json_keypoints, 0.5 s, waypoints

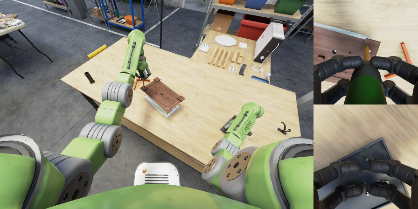R 374 -533 3, -14 -4 -99, -24 97 0, 10, tips 18 -13 131, 18 13 130, -18 12 130, -18 -12 130. L 670 101 242, 0 -2 -100, 55 83 -2, 8, tips 19 12 129, 18 -12 130, -18 -8 129, -18 11 129. Base. Camera 103 -1 774, 55 1 -84, 1 -100 0
{"right": {"points": [391.3, -528.6, 121.2, 377.6, -547.4, 2.6, 370.6, -518.6, 2.5], "thumb": [18.4, -13.1, 130.5], "index": [18.4, 12.6, 130.4], "middle": [-18.4, 11.9, 129.7], "ring": [-18.4, -11.9, 129.7]}, "left": {"points": [669.3, 103.7, 361.5, 677.6, 112.7, 241.3, 662.2, 89.4, 241.8], "thumb": [18.9, 12.2, 129.3], "index": [18.4, -11.7, 130.3], "middle": [-18.4, -8.0, 129.4], "ring": [-18.4, 10.6, 129.3]}, "base": [0.0, 0.0, 0.000]}

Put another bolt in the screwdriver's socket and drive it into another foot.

{"right": {"points": [392.0, -528.5, 119.4, 377.0, -542.6, 0.8, 372.3, -523.2, 0.7], "thumb": [18.4, -5.1, 130.6], "index": [18.4, 4.9, 130.5], "middle": [-18.4, 5.9, 131.0], "ring": [-18.4, -5.8, 131.1]}, "left": {"points": [670.0, 103.7, 358.8, 675.7, 109.4, 238.6, 664.6, 92.7, 239.0], "thumb": [18.2, -0.6, 119.3], "index": [19.4, 12.3, 110.3], "middle": [-17.4, 9.9, 117.4], "ring": [-17.4, -13.2, 108.3]}, "base": [0.1, -0.1, 0.000]}
